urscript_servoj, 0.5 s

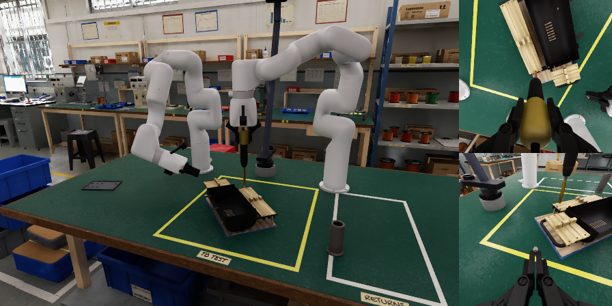R joints 4 10 -25 151 48 81 -166, 287 -243 85, -28 86 -42, 95 31 0, 2. L joints 33 -12 20 123 4 69 -109, 298 -7 261, 0 1 -100, 34 -94 -1, 35. Camera 1280 342 530, -88 -37 -30, -38 92 -2
servoj([0.0782, 0.1683, -0.4433, 2.6329, 0.8421, 1.4200, -2.9045]) # right
rq_move(250) # right
servoj([0.5777, -0.2105, 0.3520, 2.1525, 0.0696, 1.2013, -1.9013]) # left
rq_move(156) # left

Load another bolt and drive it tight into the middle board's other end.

servoj([0.0761, 0.1740, -0.4430, 2.6302, 0.8436, 1.4240, -2.9091]) # right
rq_move(255) # right
servoj([0.5812, -0.1887, 0.3618, 2.1141, 0.0632, 1.2184, -1.8835]) # left
rq_move(255) # left
